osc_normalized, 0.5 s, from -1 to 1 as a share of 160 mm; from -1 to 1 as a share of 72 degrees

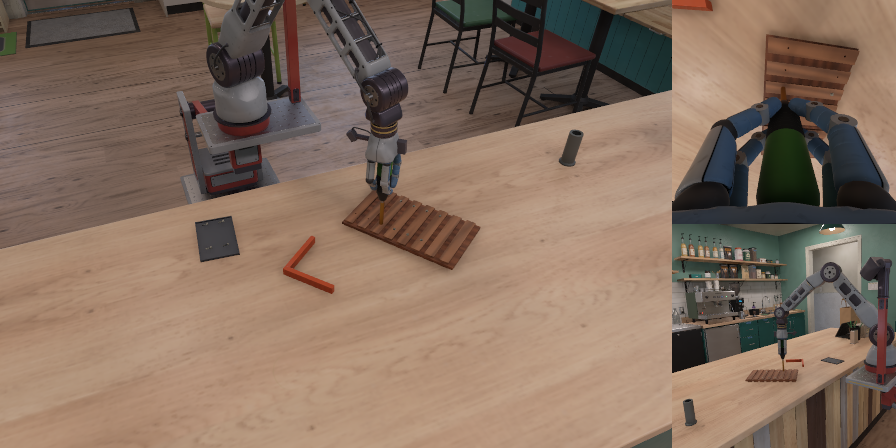R 837 212 147, 1 5 -100, -69 72 3, 7, tips 21 -10 145, 18 13 146, -18 13 145, -18 -12 145. Base. Camera 1757 -284 928, -70 28 -66, 38 93 0

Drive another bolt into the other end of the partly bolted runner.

[0.000, 0.000, 0.000, 0.000, 0.000, 0.000, 1.00, 0.000, 0.000, 0.000, 0.000, 0.000, 0.000, 0.000, 0.000, 0.000, 0.000, 0.000, 0.000, 0.000, 0.000, 0.000]
